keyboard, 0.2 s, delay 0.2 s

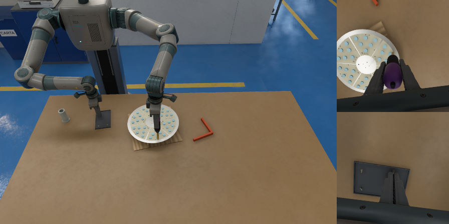R -447 1089 973, 0 100 0, -17 0 98, 2. L -62 909 752, -1 100 0, -5 0 -100, 35. Base. Camera 1109, 0 74 67, 100 0 0

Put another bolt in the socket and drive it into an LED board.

R> r2 L> f1 x35
